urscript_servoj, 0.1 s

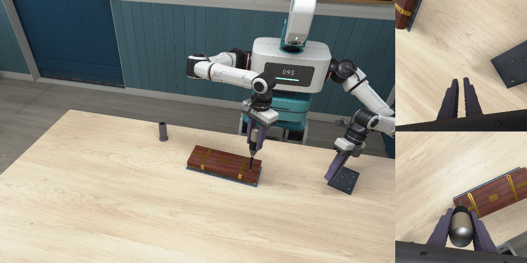R joints 107 25 -90 87 -74 98 103, 478 -102 227, -1 1 -100, -65 -76 0, 37. L joints 45 48 -36 118 -112 96 -89, 466 203 105, 26 -24 -93, -61 71 -36, 12. Torso joints 290. Base. Camera 1331 -130 938, -76 -17 -62, -22 97 0
servoj([1.8697, 0.4446, -1.5771, 1.5168, -1.2996, 1.7097, 1.7989]) # right
rq_move(181) # right
servoj([0.7907, 0.8403, -0.6221, 2.0549, -1.9530, 1.6826, -1.5502]) # left
rq_move(231) # left
set_torso([0.290])
set_base([0.000, 0.000, 0.0000])

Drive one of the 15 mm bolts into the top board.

servoj([1.8704, 0.4448, -1.5765, 1.5179, -1.2993, 1.7103, 1.7999]) # right
rq_move(255) # right
servoj([0.8073, 0.8690, -0.6562, 2.0530, -1.9266, 1.7481, -1.7589]) # left
rq_move(221) # left
set_torso([0.291])
set_base([0.000, 0.000, 0.0001])
